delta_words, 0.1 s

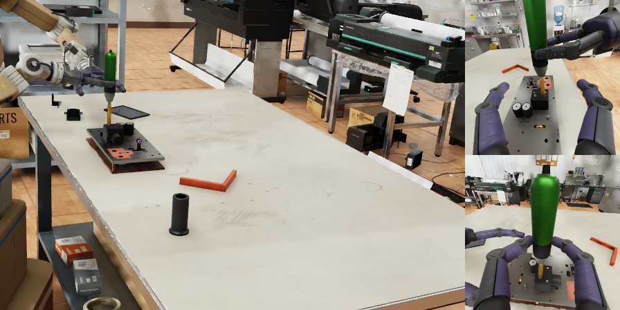R -336 477 1954, 85 21 48, 49 -1 -87, 27, tips 0 -22 145, 0 21 146. L -363 520 2011, 47 19 -86, -88 3 -47, 117, tips 0 67 146, 0 -66 147. Base. Camera 1457, 3 33 94, 100 -8 0

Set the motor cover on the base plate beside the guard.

R left 1 up 2 near 1 tipaway 0 close 15t500528488i500460478 L left 4 down 10 away 5 tipaway 7 cw 6 tipright 6 close 15t500491500i500510500
